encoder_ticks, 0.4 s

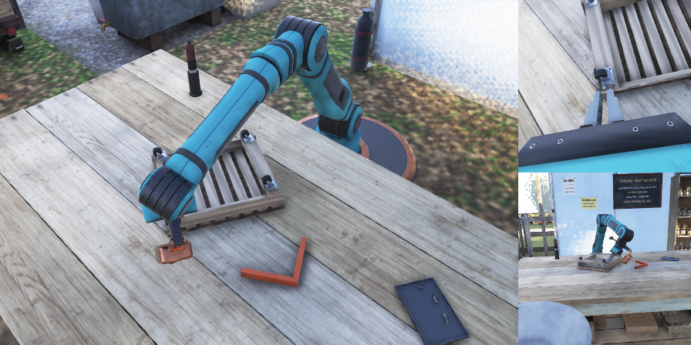R joints -13 34 68 -25 101 -48, 895 98 95, -27 -49 -83, -88 48 0, 10. Base. Camera 1260 757 889, -52 -52 -68, -69 72 -1
1900,2431,2817,1763,3202,1500,10,0,0,2048

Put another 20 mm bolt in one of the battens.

1899,2426,2815,1765,3204,1499,10,0,0,2048
